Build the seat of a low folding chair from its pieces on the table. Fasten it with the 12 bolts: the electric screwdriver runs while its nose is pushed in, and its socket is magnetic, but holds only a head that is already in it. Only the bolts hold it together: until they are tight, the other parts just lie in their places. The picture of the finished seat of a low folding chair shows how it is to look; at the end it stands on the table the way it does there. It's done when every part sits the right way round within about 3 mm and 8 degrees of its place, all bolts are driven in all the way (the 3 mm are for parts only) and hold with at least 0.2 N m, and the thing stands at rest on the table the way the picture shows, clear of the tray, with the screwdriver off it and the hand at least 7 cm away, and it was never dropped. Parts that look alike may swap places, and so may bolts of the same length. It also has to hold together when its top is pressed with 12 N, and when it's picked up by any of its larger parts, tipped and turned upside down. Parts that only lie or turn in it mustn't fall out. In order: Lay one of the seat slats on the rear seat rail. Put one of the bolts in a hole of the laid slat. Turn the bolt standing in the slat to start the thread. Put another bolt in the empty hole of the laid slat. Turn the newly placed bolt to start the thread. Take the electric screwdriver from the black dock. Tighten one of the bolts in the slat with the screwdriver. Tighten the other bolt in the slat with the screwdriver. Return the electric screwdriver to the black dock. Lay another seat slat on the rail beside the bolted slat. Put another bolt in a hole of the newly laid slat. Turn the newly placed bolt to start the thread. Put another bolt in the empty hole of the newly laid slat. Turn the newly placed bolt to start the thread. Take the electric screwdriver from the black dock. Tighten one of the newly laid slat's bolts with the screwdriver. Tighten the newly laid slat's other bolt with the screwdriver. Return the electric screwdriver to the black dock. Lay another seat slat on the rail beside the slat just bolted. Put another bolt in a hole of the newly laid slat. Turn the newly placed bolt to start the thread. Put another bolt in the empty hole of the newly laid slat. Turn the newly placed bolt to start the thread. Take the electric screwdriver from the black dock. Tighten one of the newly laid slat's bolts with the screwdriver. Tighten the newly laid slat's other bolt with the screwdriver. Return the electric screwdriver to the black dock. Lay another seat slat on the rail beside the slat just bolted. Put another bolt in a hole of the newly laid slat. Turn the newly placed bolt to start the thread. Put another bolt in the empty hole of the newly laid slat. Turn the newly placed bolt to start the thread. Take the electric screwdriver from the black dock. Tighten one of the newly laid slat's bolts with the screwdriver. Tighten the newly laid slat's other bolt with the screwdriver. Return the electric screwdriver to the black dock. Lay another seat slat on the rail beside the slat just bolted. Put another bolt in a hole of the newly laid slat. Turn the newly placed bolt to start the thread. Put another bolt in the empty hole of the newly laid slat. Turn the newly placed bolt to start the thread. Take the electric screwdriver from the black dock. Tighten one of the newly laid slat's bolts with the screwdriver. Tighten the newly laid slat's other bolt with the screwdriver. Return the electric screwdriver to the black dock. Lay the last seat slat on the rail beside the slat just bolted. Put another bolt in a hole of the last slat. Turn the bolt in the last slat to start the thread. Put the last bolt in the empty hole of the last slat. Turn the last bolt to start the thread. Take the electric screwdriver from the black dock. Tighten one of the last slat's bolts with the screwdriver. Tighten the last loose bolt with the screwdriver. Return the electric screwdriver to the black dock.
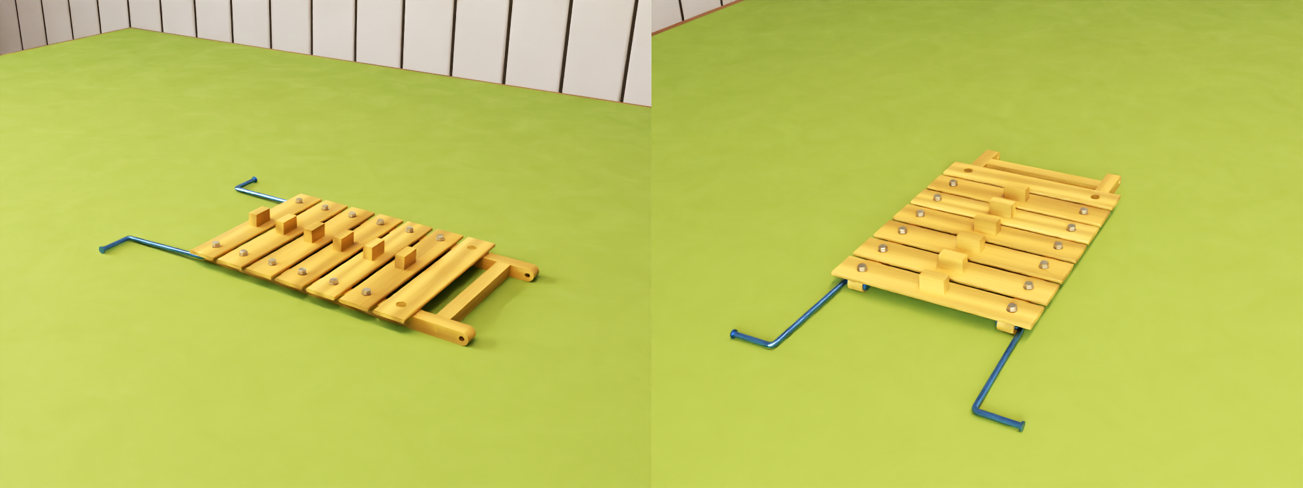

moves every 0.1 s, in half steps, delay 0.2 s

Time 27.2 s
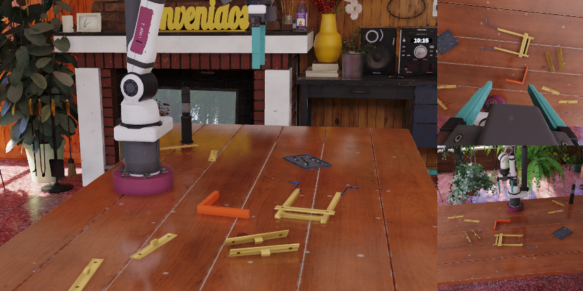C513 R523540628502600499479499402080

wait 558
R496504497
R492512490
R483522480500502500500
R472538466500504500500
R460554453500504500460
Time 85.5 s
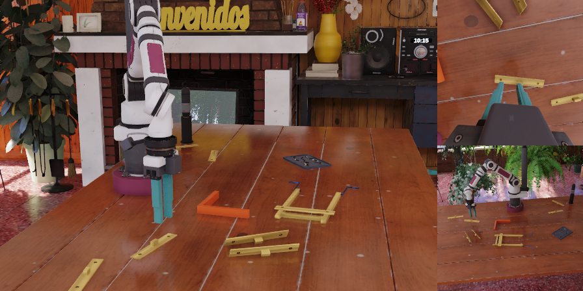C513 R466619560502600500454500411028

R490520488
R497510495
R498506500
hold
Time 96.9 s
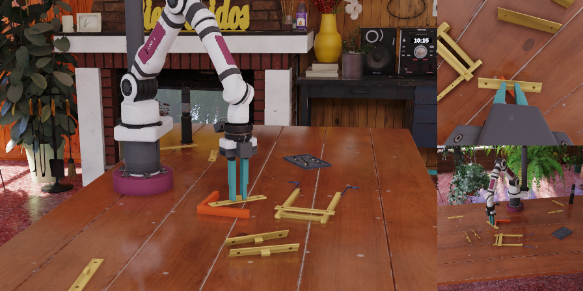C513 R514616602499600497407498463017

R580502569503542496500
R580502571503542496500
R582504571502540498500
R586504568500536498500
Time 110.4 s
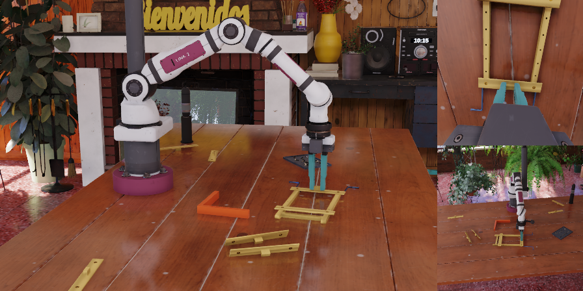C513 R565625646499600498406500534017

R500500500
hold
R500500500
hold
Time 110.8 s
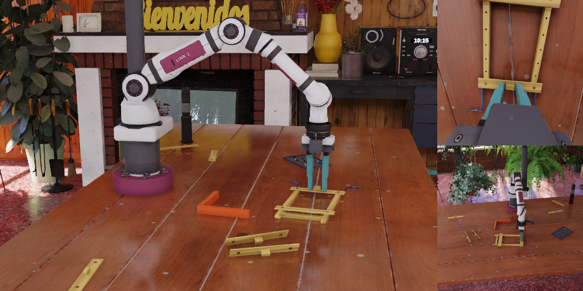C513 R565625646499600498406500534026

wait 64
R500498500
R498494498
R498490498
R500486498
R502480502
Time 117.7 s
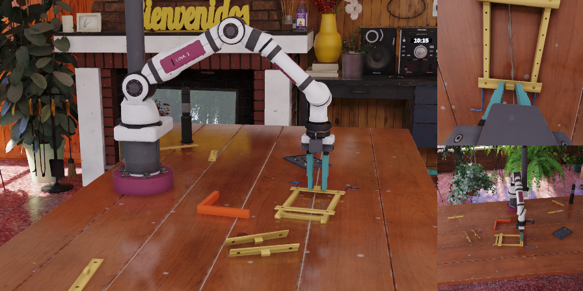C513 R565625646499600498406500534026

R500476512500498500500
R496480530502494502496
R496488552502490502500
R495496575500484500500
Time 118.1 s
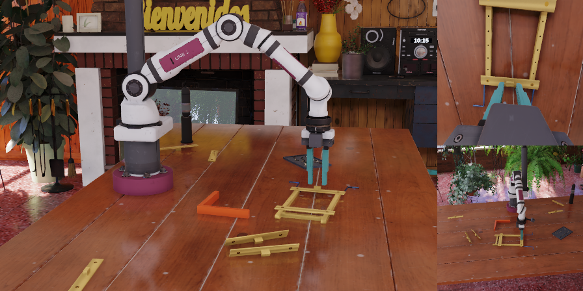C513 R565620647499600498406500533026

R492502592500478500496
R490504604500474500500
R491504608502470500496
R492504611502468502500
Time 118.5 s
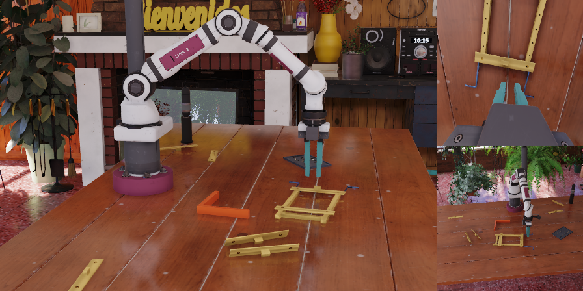C513 R563620664499600497402500521018

R494504611502466502500
R497504609502466500500
R497504607502466500500
R496502605504466501500
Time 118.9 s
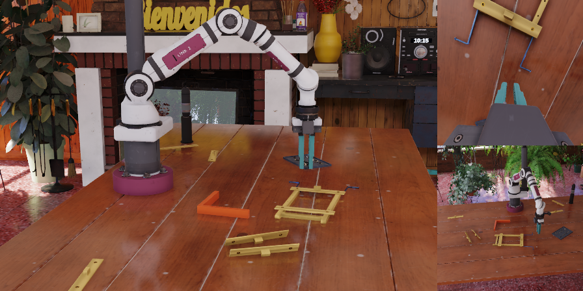C513 R562620687499600497400499497014

R492504604504470501503
R490504602502474500500
R492506590502480500500
R496506573502484500496
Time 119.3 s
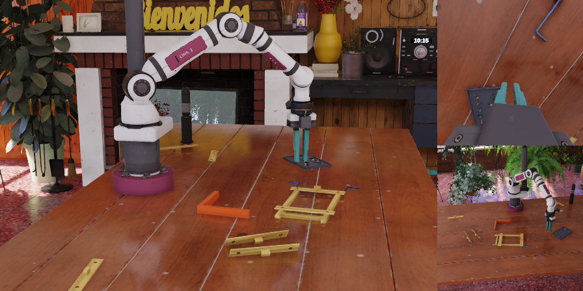C513 R560621707499600497403499476014

R496508550502490500500
R498510532
R501510515502498500500
R503506505
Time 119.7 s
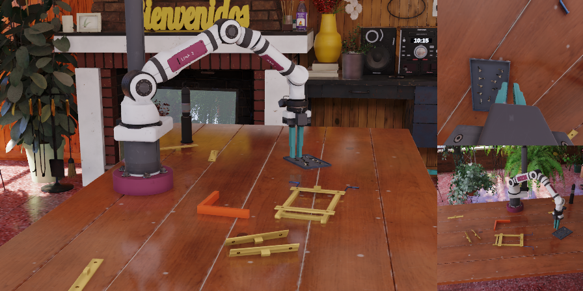C513 R559623723499600497407498464012

R500506500
R500504498
hold
hold
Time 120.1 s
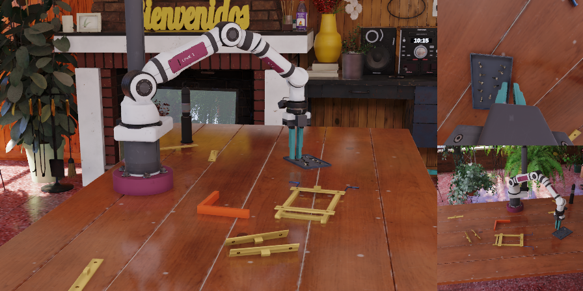C513 R559624724499600497407498464012

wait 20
R500502500
R500506500
R500510500
R502514500
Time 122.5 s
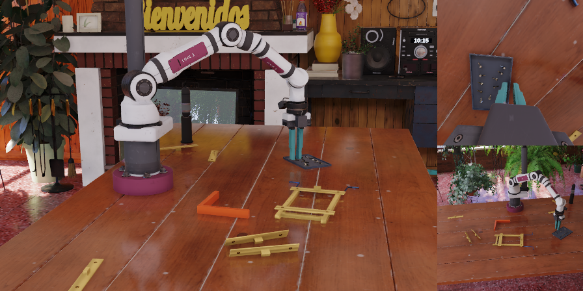C513 R559624724499600497407498464012

R502514500
R500512502
R500508502
hold
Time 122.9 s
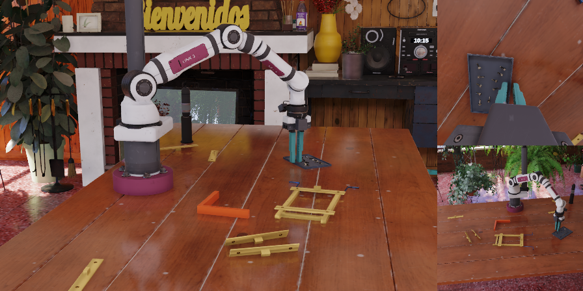C513 R559627724499600497407498464012

hold
R500498500500500498495
hold
R500500500500500500500
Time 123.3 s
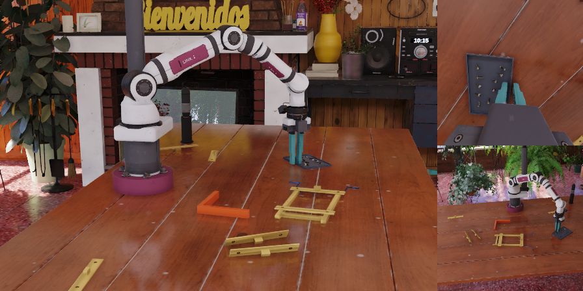C513 R559628724499600497407498464012

R500502500500500502497
hold
hold
hold
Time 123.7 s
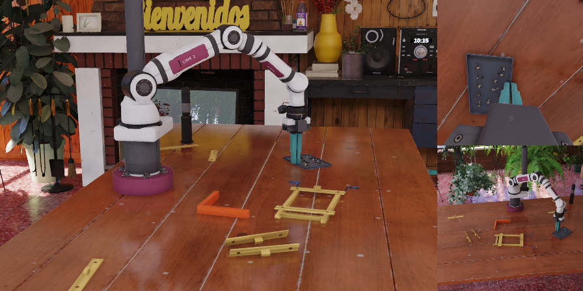C513 R559628724499600497407498464003

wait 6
R500500500
R496500499
R493500496
R487500495500500500500
R481500492
R476500489
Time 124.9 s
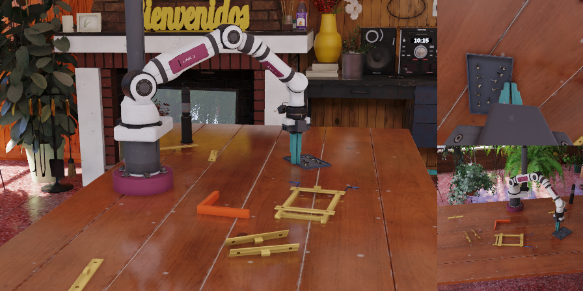C513 R559628724500600498407499464003

R473500484
R469500482
R469500482
R467500479
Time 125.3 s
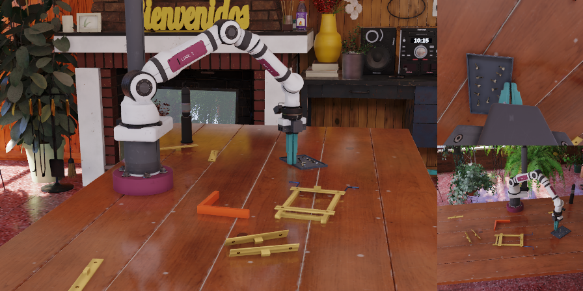C513 R555628722501600498407501463003

R471502482
R473500482
R474500485
R478500487
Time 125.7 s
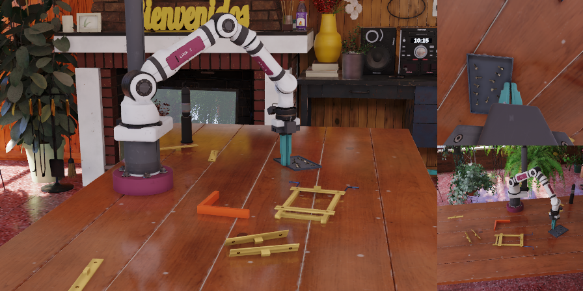C513 R550628719502600499407501464003

R482500490
R485502493
R487502493499500504514
R491502496499500504509
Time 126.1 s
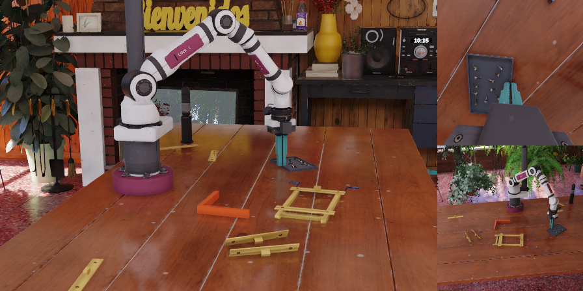C513 R547628717501600498407500464003

hold
hold
hold
hold
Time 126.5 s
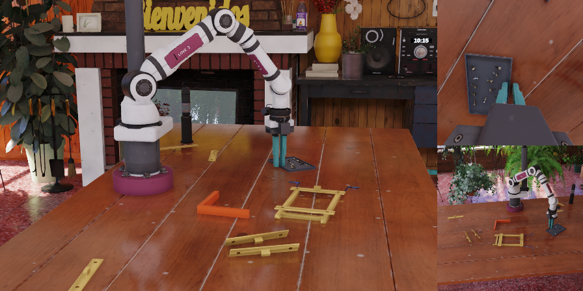C513 R545628717500600498407499464012

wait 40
R500498500
R500496500
R500494500
R500488500
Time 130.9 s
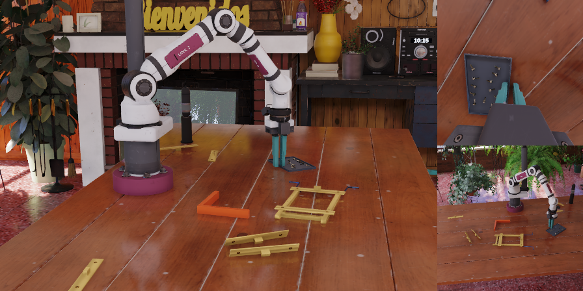C513 R545628716499600498407499464012

R502484502
R502478513498502500500
R503474525495504497500
R506476542491506496500
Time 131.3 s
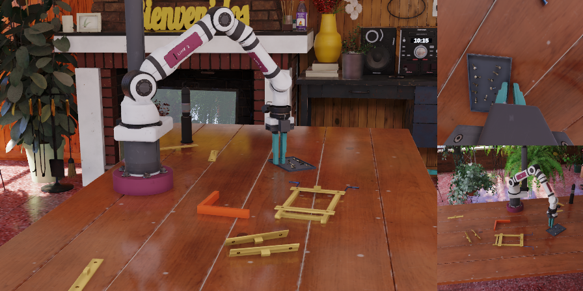C513 R546625717499600498407499464012

R507482556489508496500
R510494565489510496500
R512504564489510496500
R511514549491508496500
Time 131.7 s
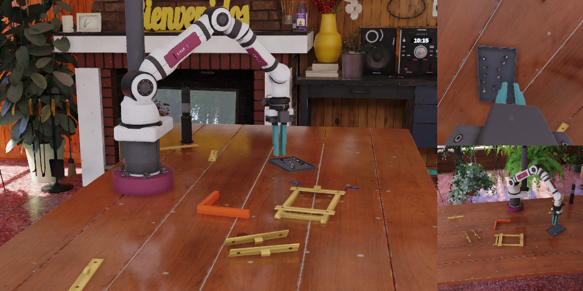C513 R547620727502600490405499469012

R508520530
R503518515498502498500
R501512506
R500508502
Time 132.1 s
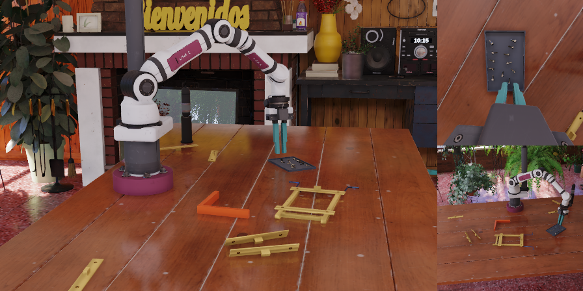C513 R549623736503599484404499473012

R500506500
hold
hold
hold
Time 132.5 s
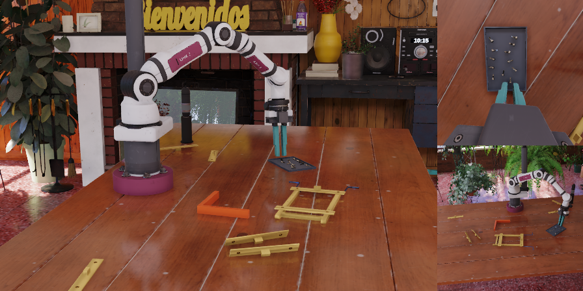C513 R549625736504599484404499474012

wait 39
R500502500
R500506498
R498510498500502500500
R498510500
R500510500
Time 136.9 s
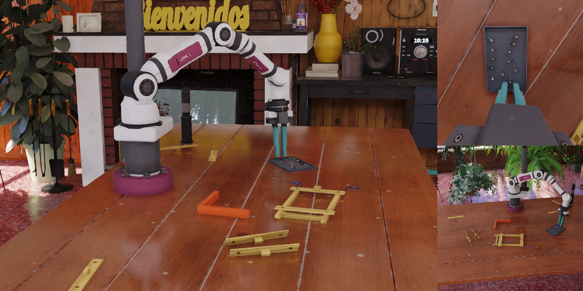C513 R549626736503599484403499474012

R502508500
R502506500
hold
R500502500
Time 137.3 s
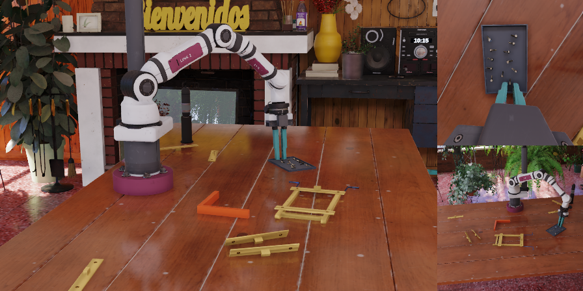C513 R549628736503599484403499474012

R500502500502500500496
hold
hold
hold
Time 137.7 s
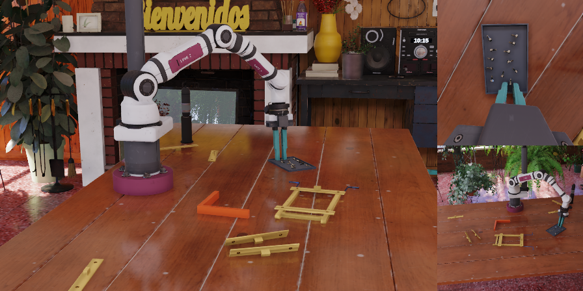C513 R549628736503599485403499474012

R500502500498500500497
hold
hold
hold
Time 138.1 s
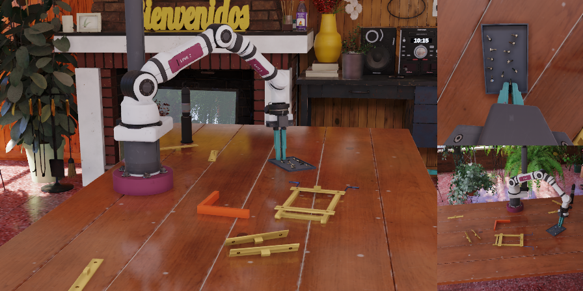C513 R549628736503599484403499474006

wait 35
R500500500
R500498500
R500492500
R498484498
R502478488498494502500
R507474477495488503500
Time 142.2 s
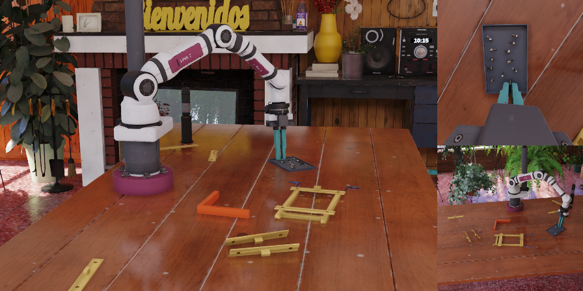C513 R549627736503599484403499474006

R514472458489474504500
R522468439480460506500
R530468422473444511500
R532470409468432516500
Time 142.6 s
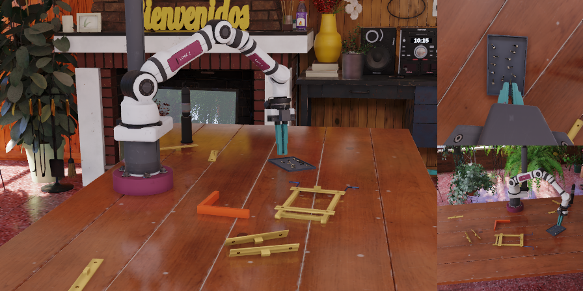C513 R551621729504598479408495461006

R531476406466426520500
R526480407463424523500
R523482413460424529500
R520480418459426533500
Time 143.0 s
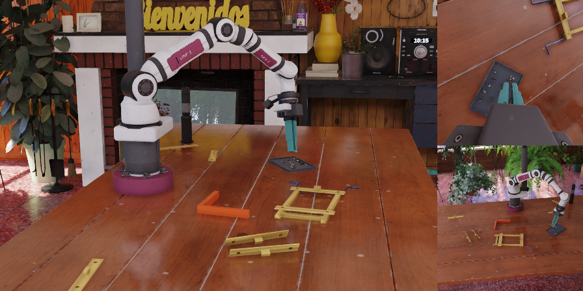C513 R557615710507592461439473425006

R522482421458428537500
R521486425459430541500
R521492427459432543500
R519496424459434545500
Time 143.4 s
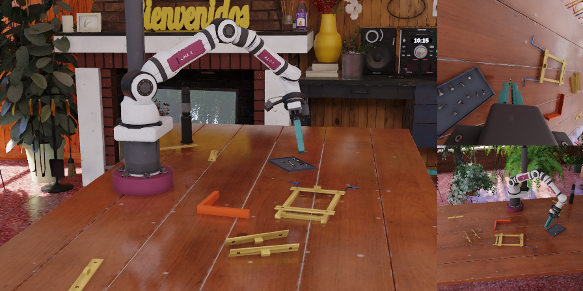C513 R562611692512581442495442419006

R521500425458436549500
R523500425457440553500
R525498423457444555500
R525500423456446557500
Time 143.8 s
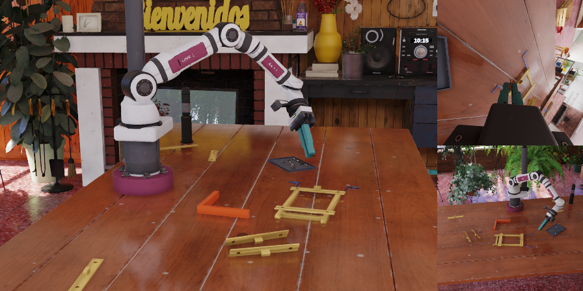C513 R567610676518567428551431448006

R526500420456448559500
R525502417455450561500
R525510417458454559500
R524518419461460555500
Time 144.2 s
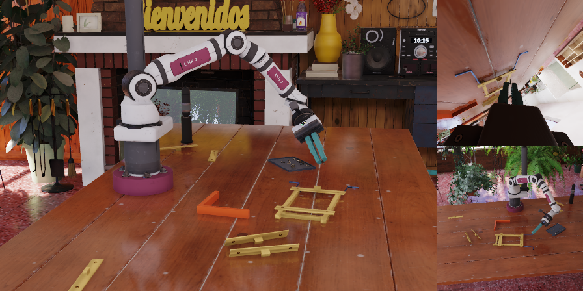C513 R573609659523551417588453495006

R523524427467468544500
R522524441475476534500
R516526462486486522500
R506526481492492509500
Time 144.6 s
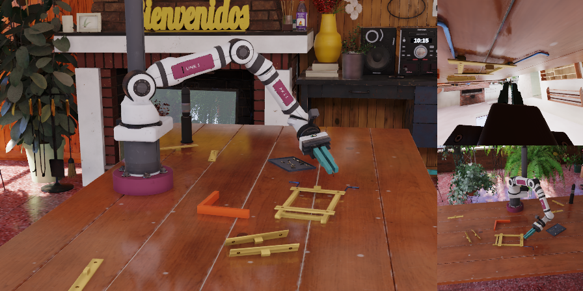C513 R578613643528539412596491527006

R502522490
R499518496
R500512498
hold
